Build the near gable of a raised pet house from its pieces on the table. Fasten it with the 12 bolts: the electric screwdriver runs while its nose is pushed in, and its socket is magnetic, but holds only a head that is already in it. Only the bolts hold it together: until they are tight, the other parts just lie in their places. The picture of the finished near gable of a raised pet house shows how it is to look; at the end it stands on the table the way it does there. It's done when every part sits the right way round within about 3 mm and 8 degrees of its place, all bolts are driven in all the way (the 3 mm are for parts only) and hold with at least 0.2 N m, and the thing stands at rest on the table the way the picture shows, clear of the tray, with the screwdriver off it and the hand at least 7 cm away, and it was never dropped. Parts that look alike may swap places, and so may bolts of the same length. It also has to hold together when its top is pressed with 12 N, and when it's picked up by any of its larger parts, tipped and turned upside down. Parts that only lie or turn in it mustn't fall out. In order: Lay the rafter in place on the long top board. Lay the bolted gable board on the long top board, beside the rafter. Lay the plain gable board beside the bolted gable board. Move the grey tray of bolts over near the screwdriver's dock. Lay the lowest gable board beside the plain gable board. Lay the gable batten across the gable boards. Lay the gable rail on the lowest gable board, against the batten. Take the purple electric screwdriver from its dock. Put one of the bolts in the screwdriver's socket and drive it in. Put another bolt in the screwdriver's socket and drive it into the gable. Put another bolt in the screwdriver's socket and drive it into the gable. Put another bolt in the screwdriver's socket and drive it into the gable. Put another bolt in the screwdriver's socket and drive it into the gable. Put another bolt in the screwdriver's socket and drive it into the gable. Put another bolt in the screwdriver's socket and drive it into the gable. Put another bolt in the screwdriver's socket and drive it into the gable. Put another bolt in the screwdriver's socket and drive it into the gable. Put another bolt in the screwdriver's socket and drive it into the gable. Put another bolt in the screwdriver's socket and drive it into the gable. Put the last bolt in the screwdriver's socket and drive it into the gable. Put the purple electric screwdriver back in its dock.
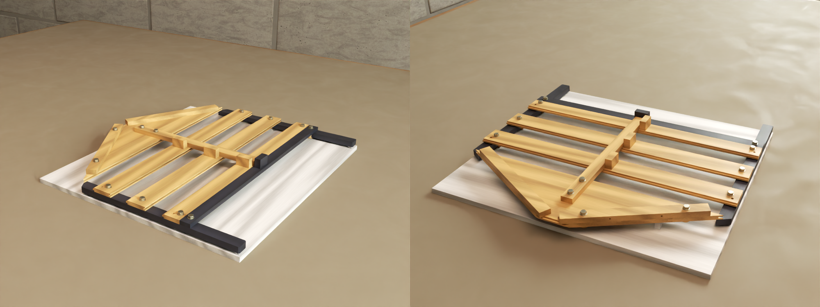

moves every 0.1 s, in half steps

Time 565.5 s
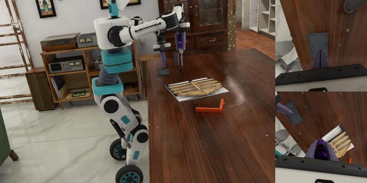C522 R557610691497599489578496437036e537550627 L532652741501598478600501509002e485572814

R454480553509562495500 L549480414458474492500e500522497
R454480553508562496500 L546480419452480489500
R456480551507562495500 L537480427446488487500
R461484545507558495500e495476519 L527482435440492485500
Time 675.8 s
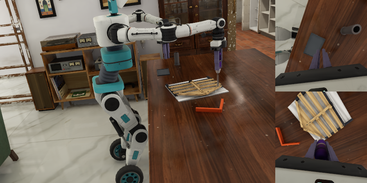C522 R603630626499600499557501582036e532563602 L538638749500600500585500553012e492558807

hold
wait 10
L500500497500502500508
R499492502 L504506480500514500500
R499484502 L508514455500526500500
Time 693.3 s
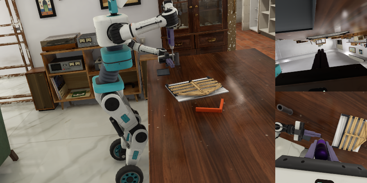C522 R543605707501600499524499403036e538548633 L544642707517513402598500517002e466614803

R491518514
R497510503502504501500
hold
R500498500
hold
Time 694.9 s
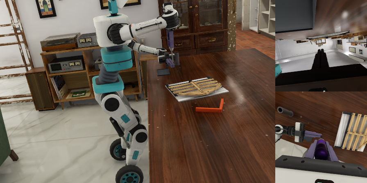C522 R543608706500600506521506402036e538551628 L544642707517513402598500517002e466614804

R504508467531500507500
R504510467529500506500
R504510470527500504500 L500498500
R505508478520500504500
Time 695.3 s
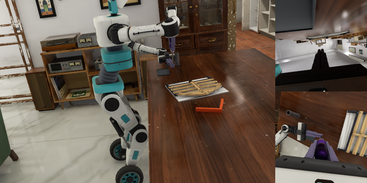C522 R544610699496596529521529406036e534559607 L544642707517514402598500517002e466614804

R503506487513498503500
R501504496
R501506498
R500504500
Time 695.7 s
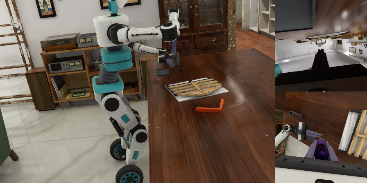C522 R545612698494594534521535409036e532562603 L544642707517514402598500517002e466614804

R499502502
hold
R499500504
R498498512493500499500
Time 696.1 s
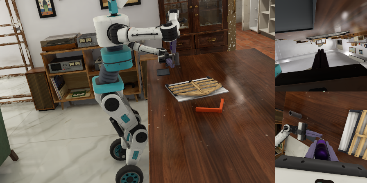C522 R545612698494594534521534408036e532562603 L544642707517514402598500517002e466614804

R496494520484500497500
R494494526475494495500
R493496528471486492500
R494498526470468489500
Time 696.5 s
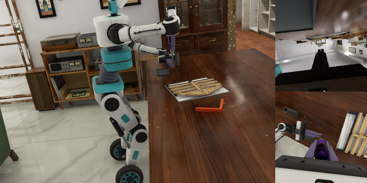C522 R544611703497599517527517405036e537557618 L544642707517514403598500517002e466614804

R497500523473448489500
R499500517482432490500 L500498500497500500500
R501500508489424494500
R503498503495420496500
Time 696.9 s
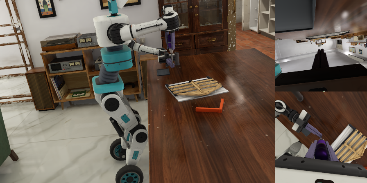C522 R543611707500600500569501427036e539553632 L544642707517513402598500518002e466614804

R504498498498418499500 L498500499
R503498500501420498500
R503498500501426498500
R503496500501432498500
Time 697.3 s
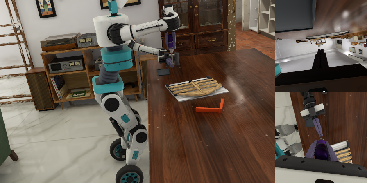C522 R544611707500600499598500479036e539555633 L544642707518513402598500518001e466614804

R503496500501442498500
R503496500501460498500
R502496501500480500500
R502496501500492500500
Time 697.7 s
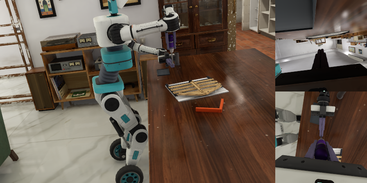C522 R544611707499600499599501510036e539555633 L544642707518513402598500518001e466614804

hold
R502496501501500498500
hold
hold
hold
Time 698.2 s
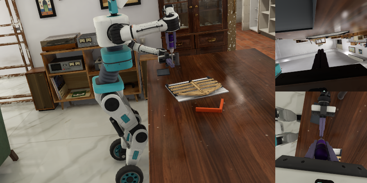C522 R544611707499600499599501511036e539555633 L544642707518513402598500518001e466614804

hold
hold
hold
hold
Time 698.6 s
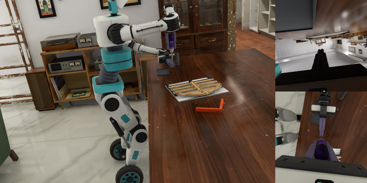C522 R544611707499600499599501511036e539555633 L544642707518513402598500518001e466614804

hold
hold
hold
hold
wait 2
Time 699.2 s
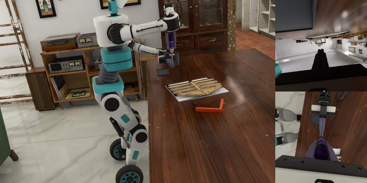C522 R544611707499600499599501511036e539555633 L544642707518513402598500518001e466614804

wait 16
L500500500500500500514
L500500500500500500511
hold
L498500499
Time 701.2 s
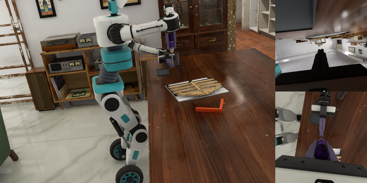C522 R544611707499600499599501511036e539555633 L544642707518513402598500518005e466614804

hold
hold
R498494499 L501500506503500500500
R501482498 L497498516
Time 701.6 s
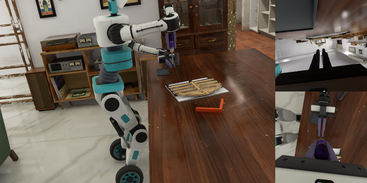C522 R544610707500600500599500511036e539555633 L544642708517513402598500518012e466614804

R508476491500496500500 L497500523512500502500
R521484471500490500500 L500506523529498506500
R534494448500486500500 L501510521544496510500
R547504430500482500500 L501514524555494511500
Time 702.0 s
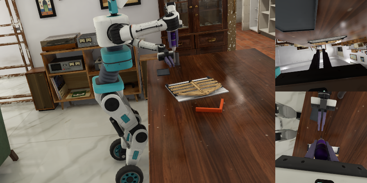C522 R549607701500600500598500518036e538554627 L543643712518533407598500519012e467605811

R553508422500478500500e491506436 L500514528561492514500
R557508420500476500500 L500512531563490515500
R557508420500476500500 L498508537563490518500
R556510422498476499500 L496504546562488519500
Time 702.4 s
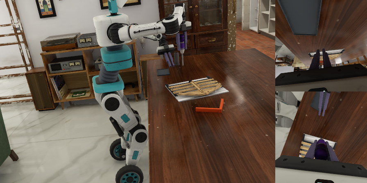C522 R561610683500600500594500535036e536556613 L543646719517573433597501526012e478583815

R556510422498476499500 L495496557560484518500
R557510420500476500500 L491486568557480518500
R560508420500476500500 L485478578555478521500e540432476
R560508420498476499500 L481472587551474523500
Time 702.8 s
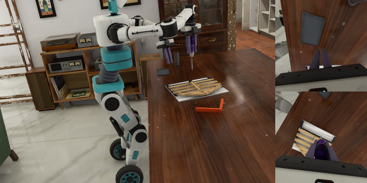C522 R574612666499600500586501551036e533558604 L541643734512595473592500539012e488568811

R557508420498476499500 L480470584544476523500
R557510420498476499500 L483478566533480519500
R560510423498476499500 L487486541521488515500
R559510421500476500500 L492494519511494509500
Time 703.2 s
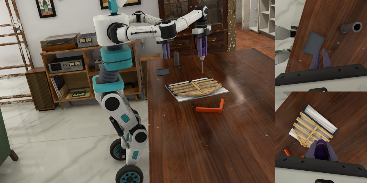C522 R587615648499600499575501566036e531559600 L538638748501600499585500553012e491560808

R559508421501476498500 L496498505
R557508420500476497500
R553510425498478499500
R545514439498482499500
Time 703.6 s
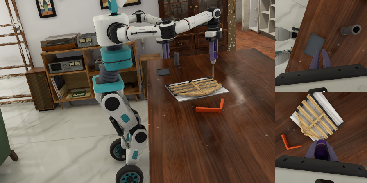C522 R599617631499600500562501578036e531559601 L537638749500600501585500553012e492560808

R534518455498486499500
R518524478
R507524495498496499500
R500514500
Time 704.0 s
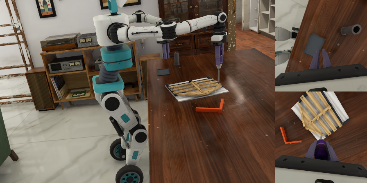C522 R604623625499600499557501582036e532561603 L537638749499600500585500553012e492560807

hold
R500496500
hold
hold
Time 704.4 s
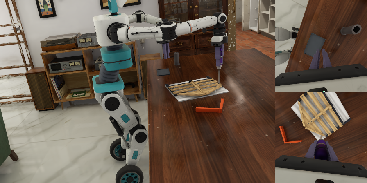C522 R604623625499600499557501582036e532561603 L537638749499600500585500553012e492560807

hold
hold
hold
hold
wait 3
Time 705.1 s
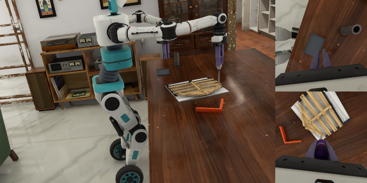C522 R604623625499600499557501582036e532561603 L537638749499600500585500553012e492560808

hold
hold
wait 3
R497500503
R495502506
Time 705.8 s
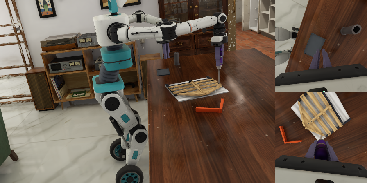C522 R604624625499600499557501582036e532561603 L537638749499600500585500553012e492560808

R494504508
R492504506
R495506503
R499506502
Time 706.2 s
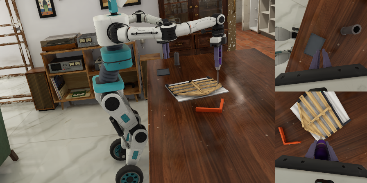C522 R603625626500600499557501582036e532562602 L537638749499600500585500553012e492560808

R500506500
R500504500
R500502500
R500502500
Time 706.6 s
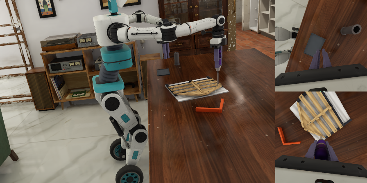C522 R603627626499600499557501582036e532563602 L537638749499600500585500553012e492560808

R502502501
R502504501
R500498500
R500498500
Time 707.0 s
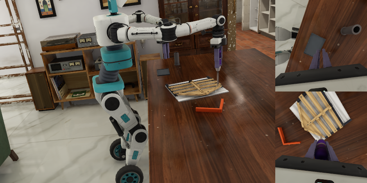C522 R603627626499600499557501582036e532563603 L537638749499600500585500553012e492560808

hold
hold
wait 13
R498498499
hold
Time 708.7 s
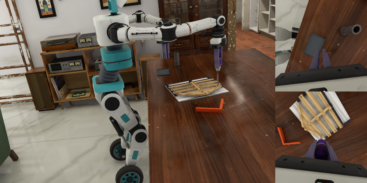C522 R603627626499600499556501583036e532563602 L537638749499600500585500553012e492560808

R498500499
R500500500
R502498501
hold
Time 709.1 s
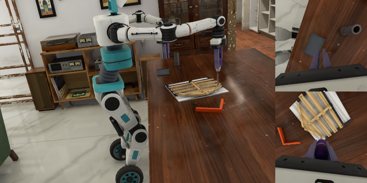C522 R603627626499600499557501582036e532563602 L537638749499600500585500553012e492560808

hold
hold
R499498502501500498500
hold
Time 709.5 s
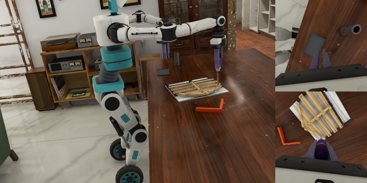C522 R603627626500600499557501582036e532563602 L537638749499600500585500553012e492560808

hold
hold
hold
hold
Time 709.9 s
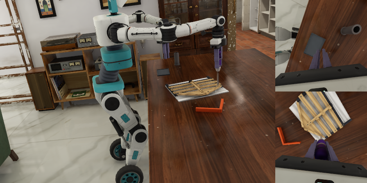C522 R603627626500600499557501582036e532563602 L537638749499600500585500553012e492560808

hold
R502498501
R502504501
R500508500
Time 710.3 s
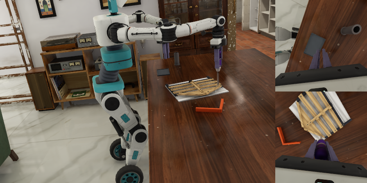C522 R603628626500600499557501582036e532563602 L537638749499600500585500553012e492560808

R500510500
R500508500
R500510503
R502514501
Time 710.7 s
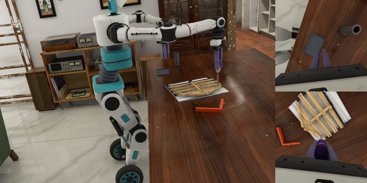C522 R603629626500600499557501582036e532564602 L537638749500600500585500553012e492560807

hold
R502510501
hold
hold
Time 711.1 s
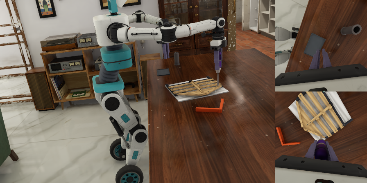C522 R603629626499600499557501582036e532564602 L537638749500600500585500553012e492560807

hold
hold
R502510501
hold
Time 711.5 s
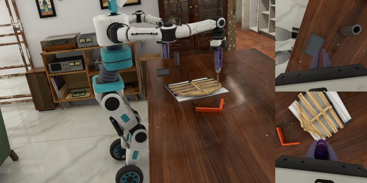C522 R603629626499600499557501582036e532564603 L537638749499600500585500553012e492560807

R502510501
hold
hold
R500510500
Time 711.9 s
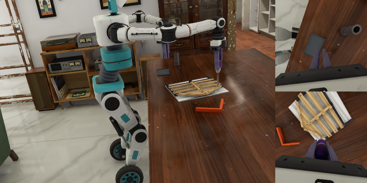C522 R603629626499600499557502582036e532564603 L537638749500600500585500553012e492560807

hold
hold
hold
hold
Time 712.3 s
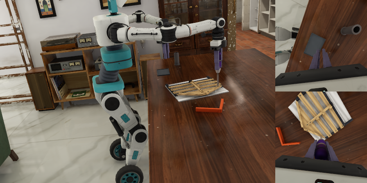C522 R603630626500600499557501582036e532564602 L537638749500600500585500553012e492560808

hold
R500510500
R500512500
hold
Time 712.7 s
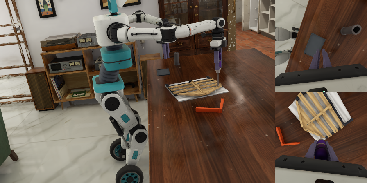C522 R603630626500600499557501582036e532564602 L537638749500600500585500553012e492560808

hold
R502510501
hold
hold
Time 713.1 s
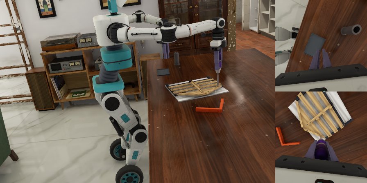C522 R603630626500600499557501582036e532564602 L537638749500600500585500553012e492560808

R502512501
hold
hold
hold
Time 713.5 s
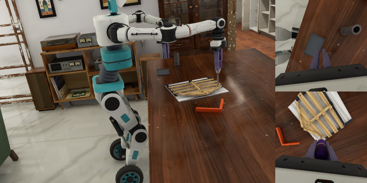C522 R603630626500600499557501582036e532564602 L537638749500600500585500553012e492560807

hold
hold
hold
hold
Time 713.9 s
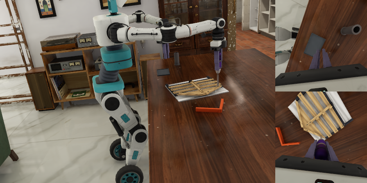C522 R603630626500600499557501582036e532564602 L537638749500600500585500553012e492560807

hold
hold
hold
hold
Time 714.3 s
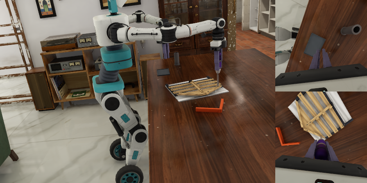C522 R603630626499600499557501582036e532564602 L537638749500600500585500553012e492560808

R502512501
hold
hold
hold
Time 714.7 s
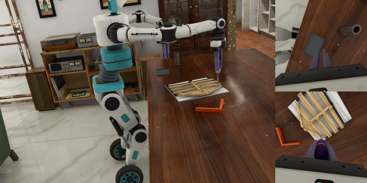C522 R603630626499600499557501582036e532564603 L537638749500600500585500553012e492560808

hold
hold
hold
hold
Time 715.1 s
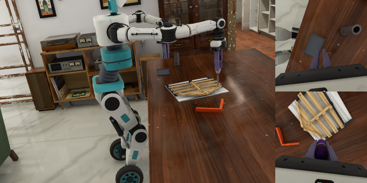C522 R603630626499600499557502582036e532564603 L537638749500600500585500553012e492560808

hold
hold
hold
hold
